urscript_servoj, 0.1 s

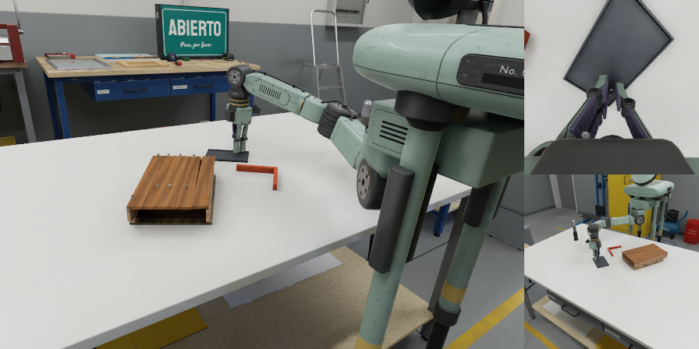R joints 33 92 -75 62 85 -104 -64, 871 -27 30, 0 0 -100, 100 5 0, 11. Torso joints 505. Base. Camera -174 598 460, 75 -53 -40, -56 -83 5
servoj([0.5683, 1.6123, -1.3040, 1.0760, 1.4828, -1.8214, -1.1158])
rq_move(232)
set_torso([0.505])
set_base([0.000, 0.000, 0.0000])

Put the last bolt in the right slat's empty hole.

servoj([0.5741, 1.6009, -1.3070, 1.0860, 1.4766, -1.8145, -1.1136])
set_base([0.000, 0.000, 0.0001])
